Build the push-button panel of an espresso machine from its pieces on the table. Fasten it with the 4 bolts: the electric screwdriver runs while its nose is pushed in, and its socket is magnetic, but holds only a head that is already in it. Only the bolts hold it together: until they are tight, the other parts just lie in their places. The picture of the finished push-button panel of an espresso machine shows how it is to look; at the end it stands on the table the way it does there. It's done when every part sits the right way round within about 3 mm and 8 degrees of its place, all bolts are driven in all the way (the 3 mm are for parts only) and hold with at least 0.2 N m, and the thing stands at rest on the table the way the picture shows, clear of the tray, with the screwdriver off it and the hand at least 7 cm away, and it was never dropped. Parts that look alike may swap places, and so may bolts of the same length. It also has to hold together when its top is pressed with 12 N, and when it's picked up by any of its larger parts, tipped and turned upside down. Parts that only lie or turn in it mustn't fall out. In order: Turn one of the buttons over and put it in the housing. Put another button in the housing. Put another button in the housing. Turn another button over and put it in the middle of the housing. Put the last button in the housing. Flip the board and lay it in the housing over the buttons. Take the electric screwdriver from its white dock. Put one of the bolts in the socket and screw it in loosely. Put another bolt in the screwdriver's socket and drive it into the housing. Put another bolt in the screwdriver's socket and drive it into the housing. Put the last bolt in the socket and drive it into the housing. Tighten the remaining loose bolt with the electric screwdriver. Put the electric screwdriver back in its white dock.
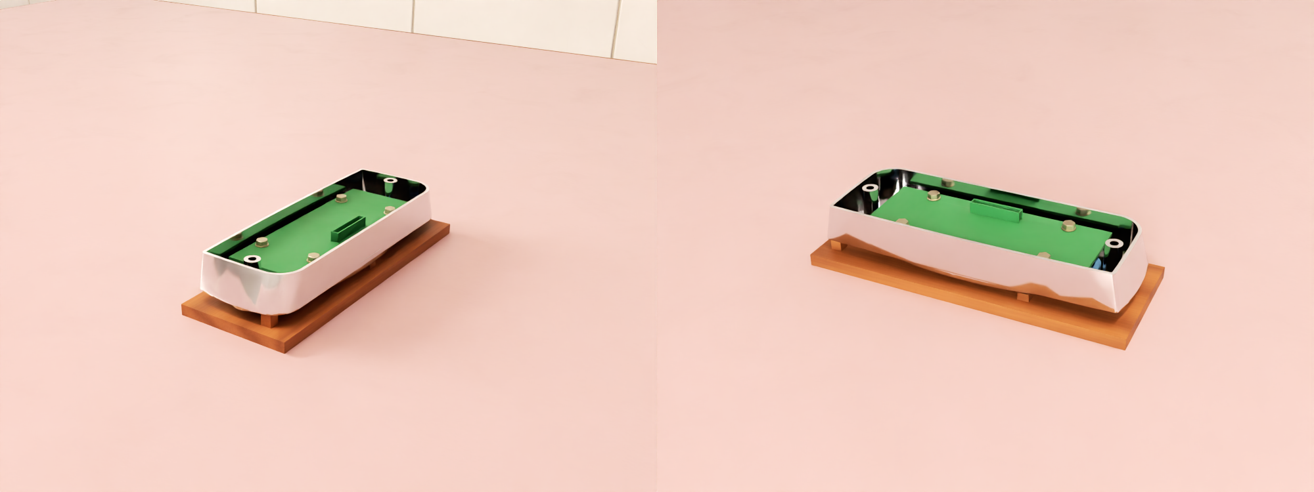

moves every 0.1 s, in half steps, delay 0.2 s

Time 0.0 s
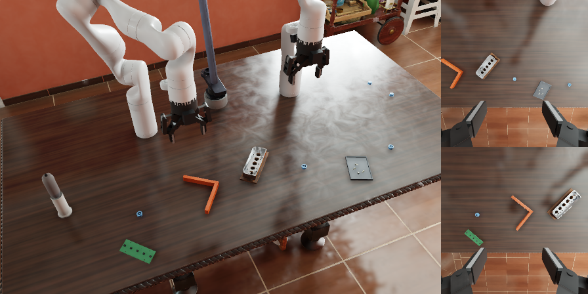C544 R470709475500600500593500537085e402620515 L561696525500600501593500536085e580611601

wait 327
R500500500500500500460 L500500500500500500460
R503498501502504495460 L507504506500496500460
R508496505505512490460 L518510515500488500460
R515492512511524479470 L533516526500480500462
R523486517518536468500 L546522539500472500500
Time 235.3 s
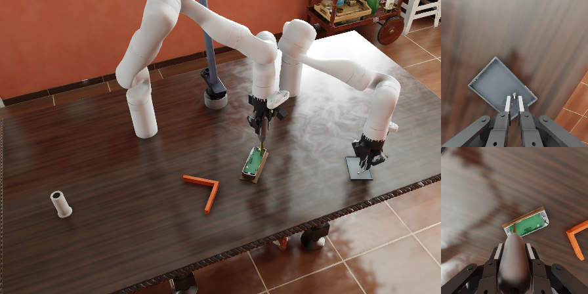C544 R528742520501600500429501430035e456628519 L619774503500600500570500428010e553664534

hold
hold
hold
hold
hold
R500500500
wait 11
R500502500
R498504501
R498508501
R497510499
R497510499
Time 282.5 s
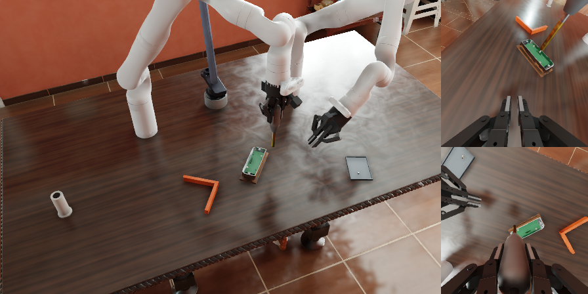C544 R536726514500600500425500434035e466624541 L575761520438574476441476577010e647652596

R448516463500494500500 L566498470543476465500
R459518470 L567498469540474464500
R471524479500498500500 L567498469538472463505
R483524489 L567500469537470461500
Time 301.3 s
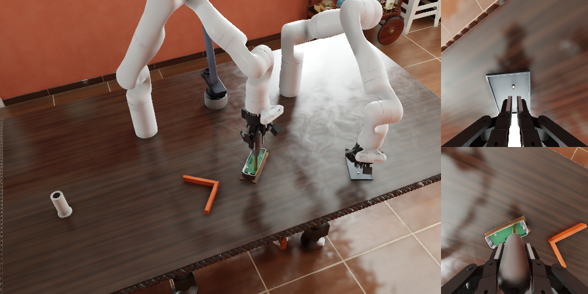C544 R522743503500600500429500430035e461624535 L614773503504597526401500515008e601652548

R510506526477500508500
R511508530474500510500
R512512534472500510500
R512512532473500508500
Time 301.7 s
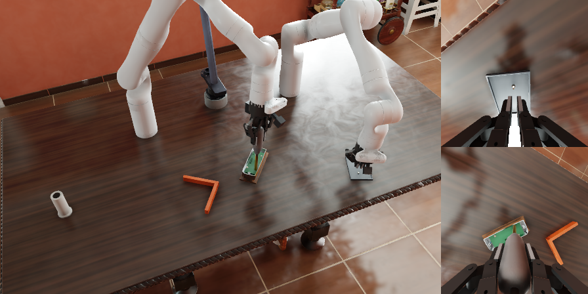C544 R524744508495599484429485431035e466623546 L614773503503597526401500515008e601652548

R510512528475500507500
R510512526479500508500
R510512522481500507500
R506510517486498503500
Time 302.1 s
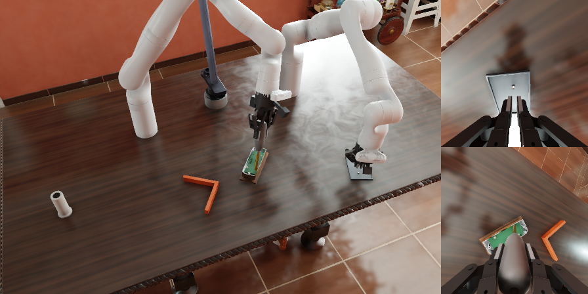C544 R526746515487592463431465437035e474627560 L614773503503597526401500515008e601652548

R504506511492498501500
R503498503498500501500
R502492499
R500486500
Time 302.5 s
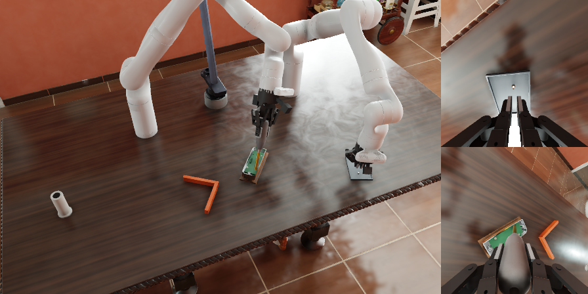C544 R527747519483586453433455441035e480631568 L614773503503597526401500515008e601652548

R500482500
R500484500
R502488499
hold
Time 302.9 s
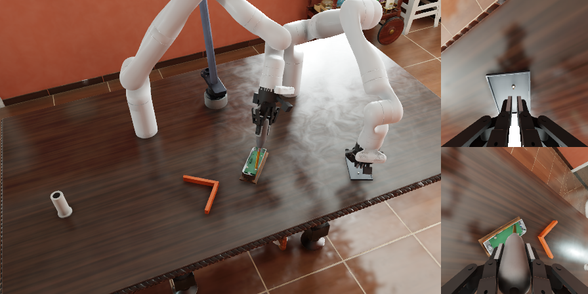C544 R528745519483587453433455441035e479630568 L614773503504597526401500515008e601652548

R501496502
hold
hold
hold
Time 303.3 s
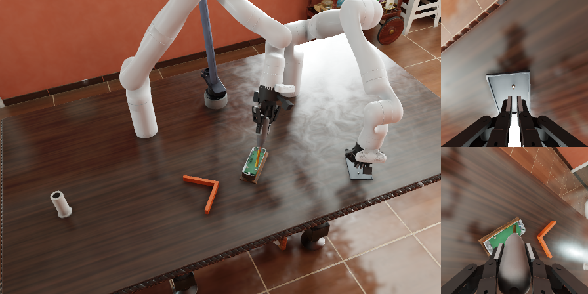C544 R528744519483587453433455441035e478629568 L614773503504597526401500515008e601652548

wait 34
L500502500
L500506500
L501508502
L501510502
L502508499
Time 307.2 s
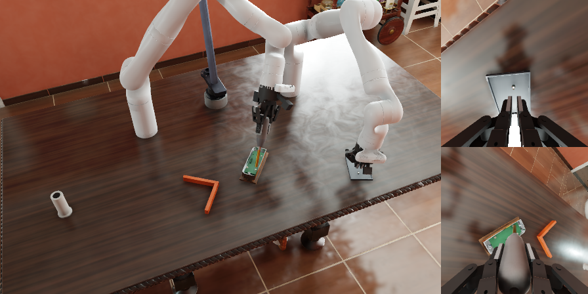C544 R528744519483587453433455441035e478629568 L614773503504597525401500515008e601652547

L502510499
L502510499
L502512499
L502512499
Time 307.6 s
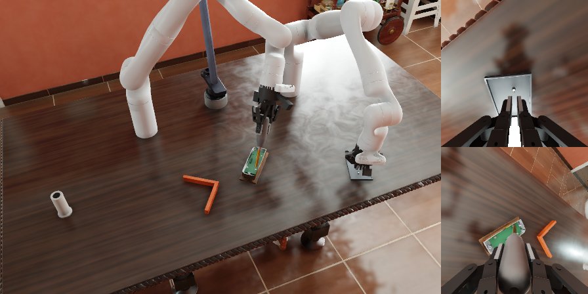C544 R528744519483587453433455441035e478629568 L614775503504597526401500515008e602653547

L500512500
L500510500
L498510501
L500508500
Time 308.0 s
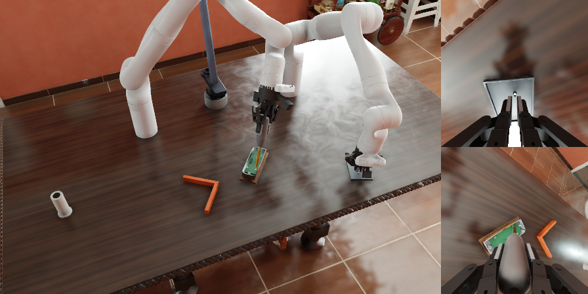C544 R528744519483587453433455441035e478629568 L614778503504597526401500515008e602655546

hold
L500500500
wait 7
L499500498500500500495
hold
L500500500500500500492
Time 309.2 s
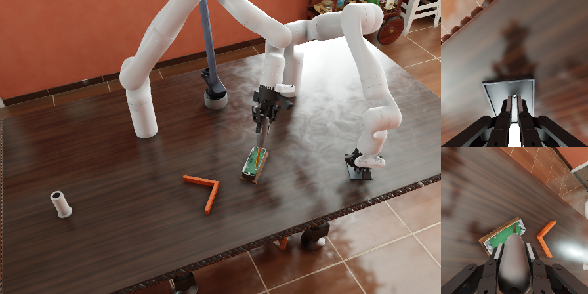C544 R528744519483587453433455441035e478629568 L614779503504597526401500515008e602655546

hold
hold
L500500500
hold
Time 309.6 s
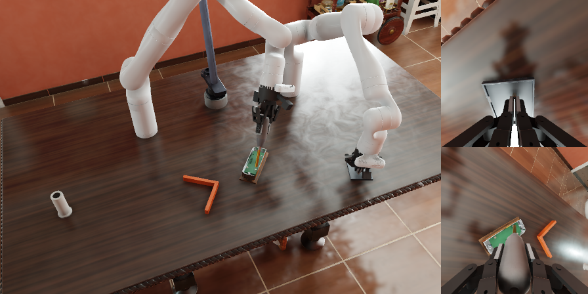C544 R528744519483587453433455441035e478629568 L614779503504597526401500515002e602655546

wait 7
R500496500 L500498500
R500486500 L500486500
R502474499501502497500 L498470501
R508462497503516490500 L491452503496504506500
R511458496506530481500 L479448508492508514500
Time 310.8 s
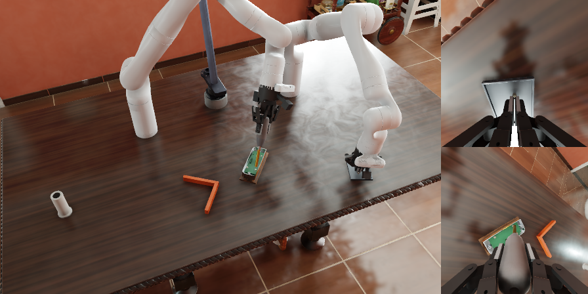C544 R528743519483587453433455441035e478629568 L614778503503597526401500515002e602655546

R518460496509544473500 L461460514483516523500
R520468497512552470500 L437480521476524534500
R521474499513554472500 L427494527472530540500
R518476498514554476500 L423494524466530542500
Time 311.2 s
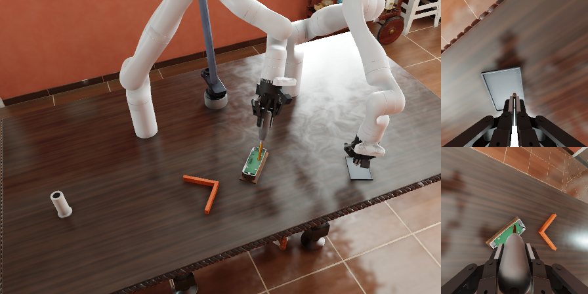C544 R530735518486591460417467455035e474626565 L610768505496598519403492521002e604646554

R518476498515554477500 L421496522464528541500
R518476498514552480500 L421496522462528537500
R518476498515552482500 L421496522460528536500
R518474498515554484500 L420496525457526535500
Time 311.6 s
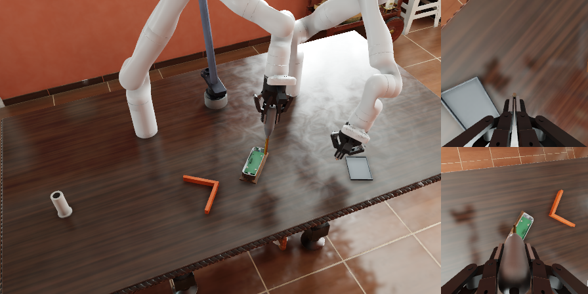C544 R534730518491596474401488490035e472625561 L593767510471596501415473546002e618640570

R518474498517556483500 L420496527455526535500
R518476498519556487500 L418494526453524534500
R516478496517550489500 L418494526448524534500
R512484498512538493500 L414492527446522533500
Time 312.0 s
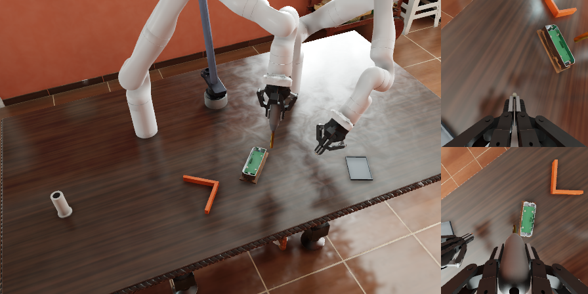C544 R538725518496599488404500529035e472625557 L577766515447583483434472570002e636646584

R508490497507524495500 L417492524447518530500
R504494499504512499500 L426492514457512522500
L437494502468508516500
L444496493480506509500
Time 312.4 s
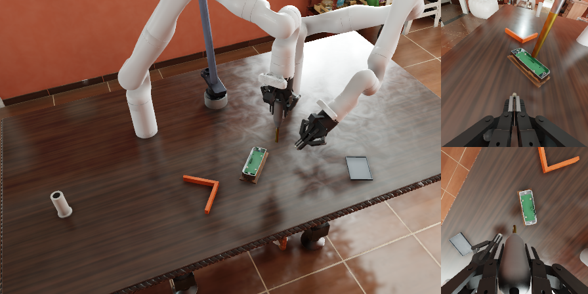C544 R541722518500600498417501555035e472626554 L559765521427559467451489587002e660673598

L451498488489502506500
L463498486
L472500489
R500498500 L487500494
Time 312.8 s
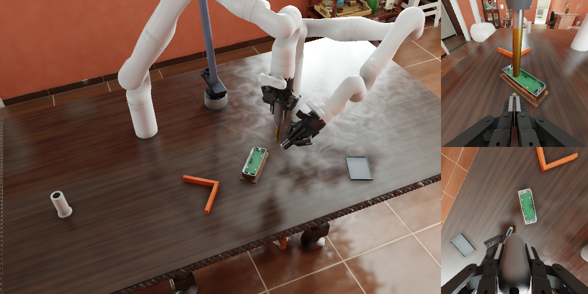C544 R541722518500600499418501557035e473626553 L547764520421547461455500590002e665690597

hold
hold
hold
hold
